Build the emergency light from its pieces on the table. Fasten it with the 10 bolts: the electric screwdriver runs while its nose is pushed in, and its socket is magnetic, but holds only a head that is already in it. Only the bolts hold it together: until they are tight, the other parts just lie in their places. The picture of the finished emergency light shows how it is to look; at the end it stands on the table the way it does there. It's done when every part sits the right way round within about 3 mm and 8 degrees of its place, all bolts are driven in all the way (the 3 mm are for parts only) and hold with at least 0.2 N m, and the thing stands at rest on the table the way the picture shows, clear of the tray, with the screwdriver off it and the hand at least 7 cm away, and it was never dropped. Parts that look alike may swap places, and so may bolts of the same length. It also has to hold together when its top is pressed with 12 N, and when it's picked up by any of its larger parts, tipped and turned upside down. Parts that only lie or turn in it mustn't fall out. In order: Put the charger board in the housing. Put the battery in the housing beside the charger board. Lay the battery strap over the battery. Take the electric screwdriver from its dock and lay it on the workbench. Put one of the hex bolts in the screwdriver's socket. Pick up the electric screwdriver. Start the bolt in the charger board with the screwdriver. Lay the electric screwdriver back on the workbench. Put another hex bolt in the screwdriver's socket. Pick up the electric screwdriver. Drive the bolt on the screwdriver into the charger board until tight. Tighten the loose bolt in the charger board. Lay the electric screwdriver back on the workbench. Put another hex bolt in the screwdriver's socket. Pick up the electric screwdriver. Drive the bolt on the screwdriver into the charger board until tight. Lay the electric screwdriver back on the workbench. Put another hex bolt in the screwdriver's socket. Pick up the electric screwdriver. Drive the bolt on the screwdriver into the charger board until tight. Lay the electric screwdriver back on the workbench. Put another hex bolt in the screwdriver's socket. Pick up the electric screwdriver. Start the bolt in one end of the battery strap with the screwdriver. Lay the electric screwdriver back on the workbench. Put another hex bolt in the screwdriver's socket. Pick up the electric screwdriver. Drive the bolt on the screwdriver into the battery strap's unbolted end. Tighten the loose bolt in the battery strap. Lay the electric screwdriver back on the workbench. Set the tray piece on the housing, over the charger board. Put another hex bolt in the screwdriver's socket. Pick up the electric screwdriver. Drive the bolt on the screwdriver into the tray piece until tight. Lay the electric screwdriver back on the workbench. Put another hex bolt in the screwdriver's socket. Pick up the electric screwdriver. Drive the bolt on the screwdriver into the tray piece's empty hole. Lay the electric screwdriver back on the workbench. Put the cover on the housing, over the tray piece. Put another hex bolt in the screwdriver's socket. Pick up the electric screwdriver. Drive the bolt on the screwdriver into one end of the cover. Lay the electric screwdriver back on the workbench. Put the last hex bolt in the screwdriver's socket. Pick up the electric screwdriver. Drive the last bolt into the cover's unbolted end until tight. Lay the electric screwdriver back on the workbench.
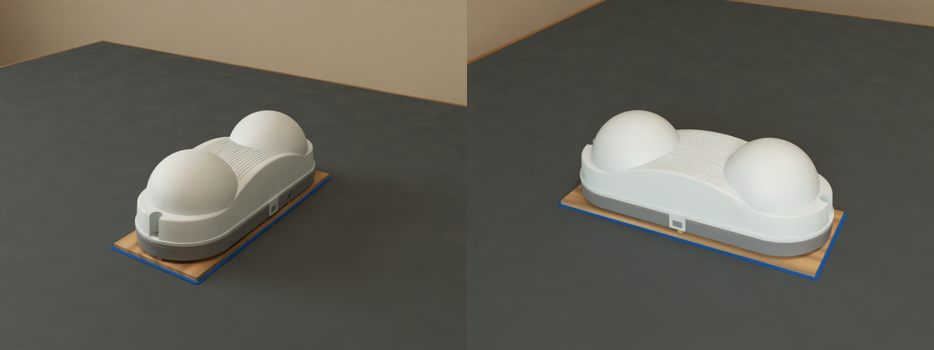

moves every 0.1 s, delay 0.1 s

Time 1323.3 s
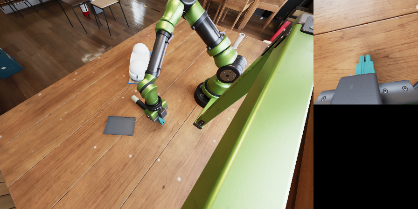C562 R506629294526594478434500425002e521535367

R498499501496500495500
R498499501496500495500
R498498501495500495500
R498498501495500495500
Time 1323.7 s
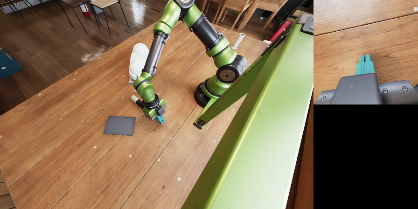C562 R506628294533590472435500424002e520538370

R499499501497500496500
R500499501499500498500
R501498500499500499500
R502498498499500499500
